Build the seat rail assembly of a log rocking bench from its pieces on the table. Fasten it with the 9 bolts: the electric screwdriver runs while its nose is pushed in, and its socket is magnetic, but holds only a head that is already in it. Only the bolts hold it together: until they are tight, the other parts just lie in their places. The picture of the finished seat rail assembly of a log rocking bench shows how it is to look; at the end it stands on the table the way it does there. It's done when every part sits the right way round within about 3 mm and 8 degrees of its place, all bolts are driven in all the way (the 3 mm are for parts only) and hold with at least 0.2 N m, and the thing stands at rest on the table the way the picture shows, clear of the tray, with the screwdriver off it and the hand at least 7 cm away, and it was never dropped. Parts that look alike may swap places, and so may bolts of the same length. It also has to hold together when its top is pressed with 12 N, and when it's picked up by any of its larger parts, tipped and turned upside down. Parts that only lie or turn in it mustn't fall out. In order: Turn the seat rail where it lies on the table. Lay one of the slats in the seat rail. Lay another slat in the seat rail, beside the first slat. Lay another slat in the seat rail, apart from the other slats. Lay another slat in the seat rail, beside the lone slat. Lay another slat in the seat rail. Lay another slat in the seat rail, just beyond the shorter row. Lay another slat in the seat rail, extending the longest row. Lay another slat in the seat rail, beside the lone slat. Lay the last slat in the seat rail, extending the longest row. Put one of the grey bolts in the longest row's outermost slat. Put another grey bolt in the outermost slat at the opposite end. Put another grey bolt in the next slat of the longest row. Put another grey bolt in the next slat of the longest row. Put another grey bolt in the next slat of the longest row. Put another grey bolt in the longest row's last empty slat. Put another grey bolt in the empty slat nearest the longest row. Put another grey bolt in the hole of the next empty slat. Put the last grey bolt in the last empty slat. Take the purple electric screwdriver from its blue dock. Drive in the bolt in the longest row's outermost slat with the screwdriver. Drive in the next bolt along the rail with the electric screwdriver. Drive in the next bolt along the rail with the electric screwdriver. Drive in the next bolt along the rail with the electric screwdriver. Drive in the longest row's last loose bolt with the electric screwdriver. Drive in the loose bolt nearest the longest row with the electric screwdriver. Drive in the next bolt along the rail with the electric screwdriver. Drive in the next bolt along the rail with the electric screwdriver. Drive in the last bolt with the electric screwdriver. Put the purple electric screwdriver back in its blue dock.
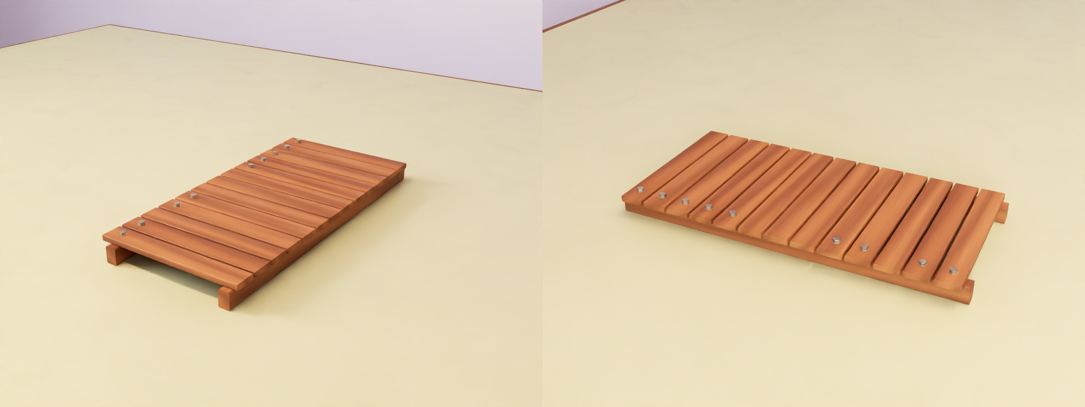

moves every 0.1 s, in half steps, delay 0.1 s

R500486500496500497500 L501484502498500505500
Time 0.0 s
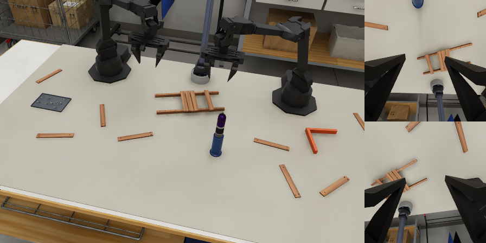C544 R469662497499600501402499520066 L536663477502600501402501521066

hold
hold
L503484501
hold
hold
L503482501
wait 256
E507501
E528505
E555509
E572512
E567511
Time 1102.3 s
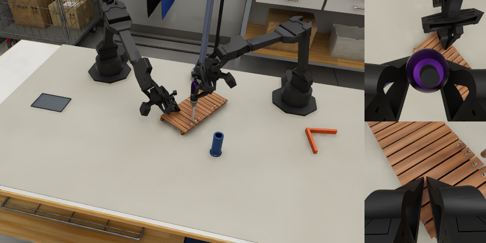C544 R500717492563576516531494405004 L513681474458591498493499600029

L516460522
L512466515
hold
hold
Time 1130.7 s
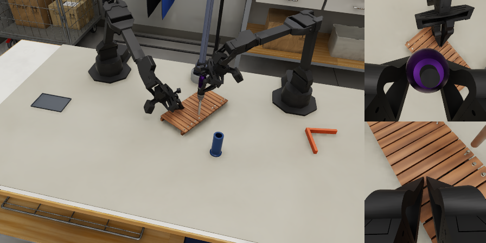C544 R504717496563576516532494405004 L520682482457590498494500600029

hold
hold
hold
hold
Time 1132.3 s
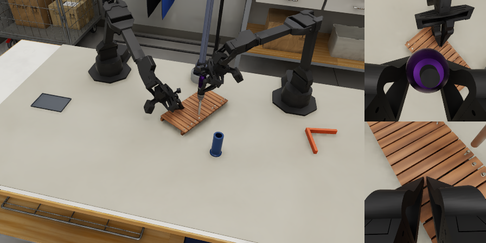C544 R504717496563576516532494405004 L520682482457590498494500600029

L498468498497500508500
L498484496497500506500
L499494494498500504500
L501496494498500504500
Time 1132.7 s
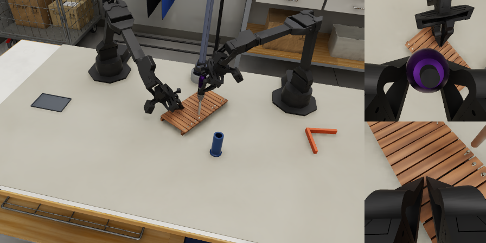C544 R504717496563576516532494405004 L520683482456590497494500600029

L501498494
L499504494
L500508496
L498508498500500502500
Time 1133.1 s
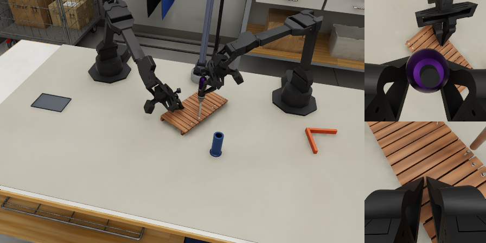C544 R504717496563576516532494405004 L520685481456590497495500600029

L500502498
L500496496
L499492494498500502500
L499490490
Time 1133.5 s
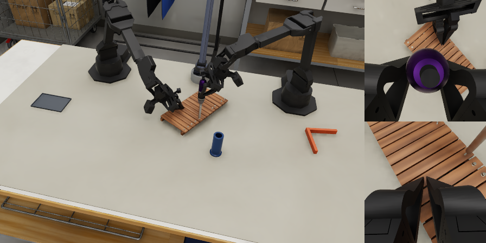C544 R504717496563576516532494405004 L521687482457590498495500600029

L497490492
L494492497
L492492501
L492492503500500504500
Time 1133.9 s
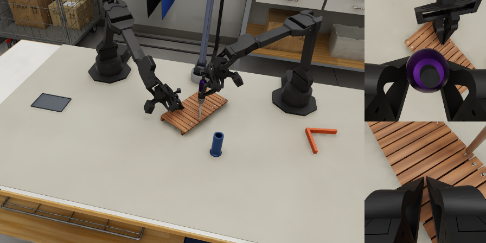C544 R504717496563576516532494405004 L521687482457590498495500600029

L491494507502500504500
L491494509
L493494509
L496494504502500502500
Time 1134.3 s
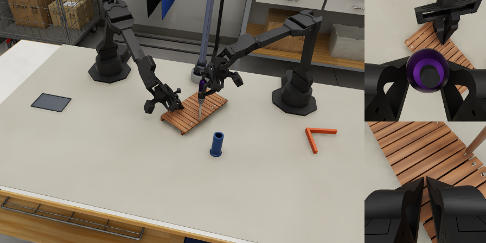C544 R504717496563576516532494405004 L521687481457590498495500600029

L498494502500500500500
L500492498
L502492496498500500500
L501492494
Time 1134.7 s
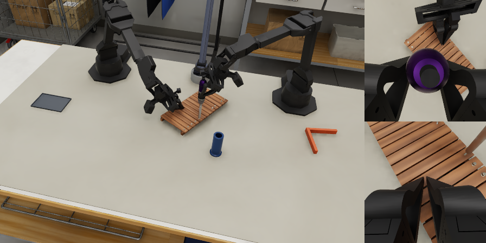C544 R504717496563576516532494405004 L521687481457590498495499600029

L499492494496500500500
L498492498498500502500
L494492501
L494492503500500502500
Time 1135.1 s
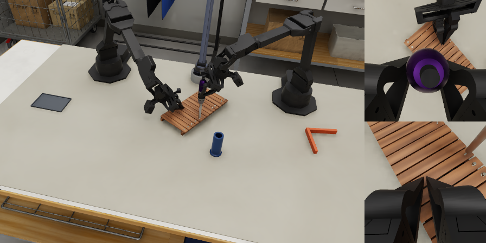C544 R504717496563576516532494405004 L521687482457590498495500600029

hold
hold
hold
hold
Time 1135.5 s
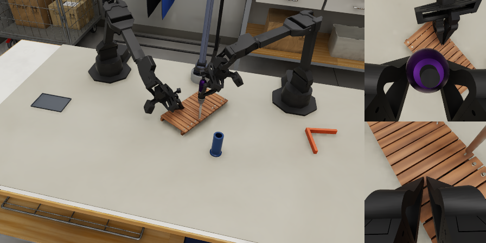C544 R504717496563576516532494405004 L521687482457590498495500600029

hold
hold
hold
hold
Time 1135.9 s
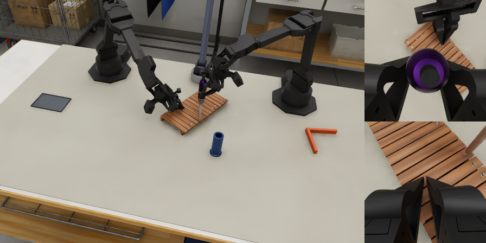C544 R504717496563576516532494405004 L521687482457590498495500600029

hold
hold
hold
hold
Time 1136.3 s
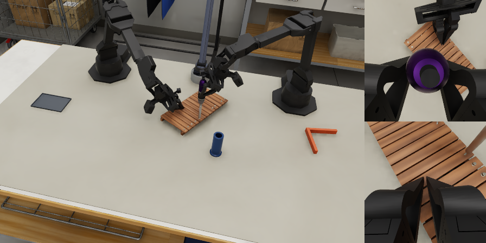C544 R504717496563576516532494405004 L521687482457590498495500600029

hold
hold
hold
hold
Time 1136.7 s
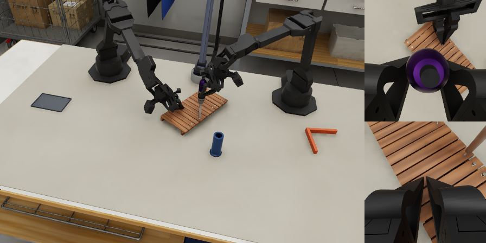C544 R504717496563576516532494405004 L520687482457590498495500600029

hold
hold
hold
hold
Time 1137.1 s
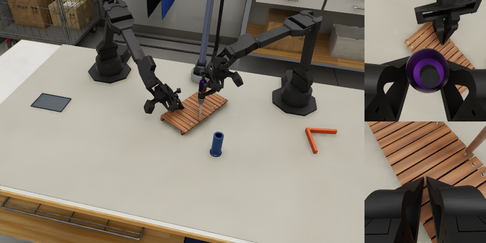C544 R504717496563576516532494405004 L520687482457590498495500600029

hold
hold
hold
hold
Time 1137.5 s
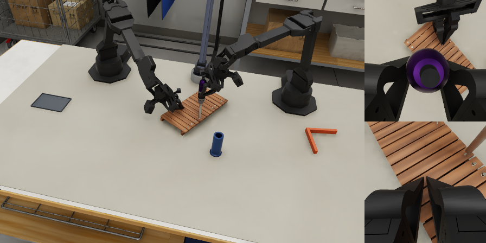C544 R504717496563576516532494405004 L520687482457590498495500600029

hold
hold
hold
hold
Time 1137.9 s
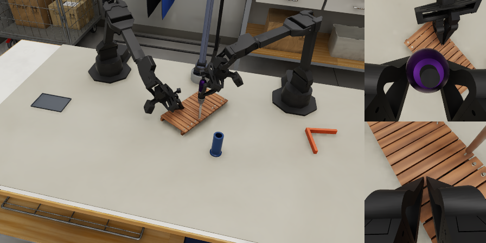C544 R504717496563576516532494405004 L520687482457590498495500600029

hold
hold
hold
hold
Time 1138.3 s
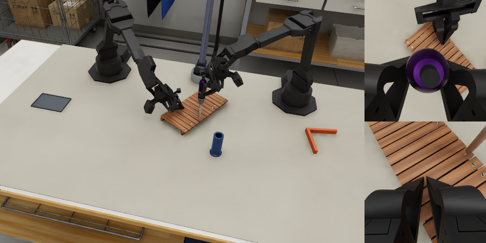C544 R504717496563576516532494405004 L520687482457590498495500600029

hold
hold
hold
hold
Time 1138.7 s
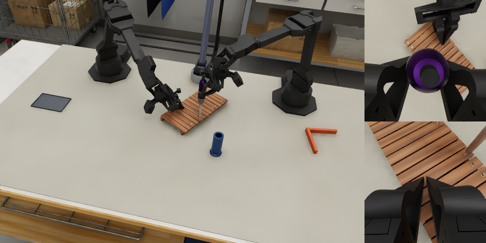C544 R504717496563576516532494405004 L520687482457590498495500600029

hold
hold
hold
hold
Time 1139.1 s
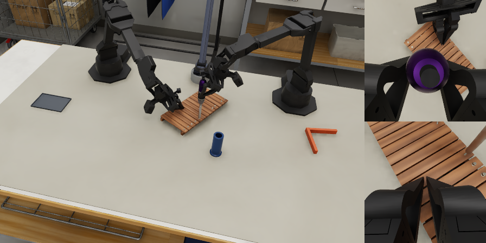C544 R504717496563576516532494405004 L520687482457590498495500600029

hold
hold
hold
hold
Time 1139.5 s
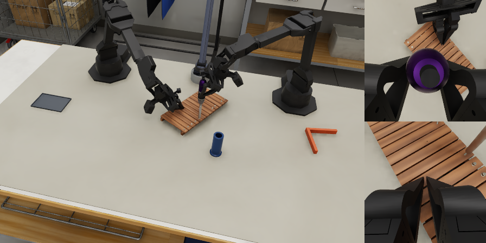C544 R504717496563576516532494405004 L520687482457590498495500600029

hold
hold
hold
hold
